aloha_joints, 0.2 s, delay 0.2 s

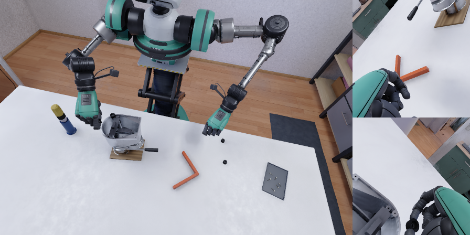R joints 64 32 -39 104 46 -90 26, 571 -105 238, 2 2 -100, 94 34 3, 6, tips 17 32 106, 19 61 108, 6 45 63, -10 43 56, -22 42 51. L joints 38 106 -52 127 91 -27 -5, 403 332 103, 1 -1 -100, -87 50 -2, 18, tips 17 -24 107, 17 -70 108, 6 -44 74, -10 -40 66, -21 -39 60. Torso joints 225. Base. Camera 925 245 851, -60 -9 -80, -22 97 5
[0.660, 1.841, -0.912, 2.223, 1.596, -0.467, -0.086, 0.19, 0.017, -0.024, 0.107, 0.017, -0.070, 0.108, 0.006, -0.044, 0.074, -0.010, -0.040, 0.066, -0.021, -0.039, 0.060, 1.122, 0.554, -0.678, 1.820, 0.809, -1.569, 0.454, 0.06, 0.017, 0.032, 0.106, 0.019, 0.061, 0.108, 0.006, 0.045, 0.063, -0.010, 0.043, 0.056, -0.022, 0.042, 0.051, 0.225, 0.000, 0.000, 0.000]

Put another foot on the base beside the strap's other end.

[0.776, 1.882, -1.194, 2.033, 2.088, -0.400, -0.737, 0.19, 0.016, -0.023, 0.106, 0.017, -0.070, 0.107, 0.007, -0.044, 0.073, -0.010, -0.040, 0.066, -0.021, -0.039, 0.060, 1.124, 0.475, -0.735, 1.727, 0.733, -1.492, 0.456, 0.00, 0.017, 0.036, 0.104, 0.019, 0.054, 0.104, 0.006, 0.045, 0.063, -0.010, 0.043, 0.056, -0.021, 0.042, 0.051, 0.225, 0.000, 0.000, 0.000]
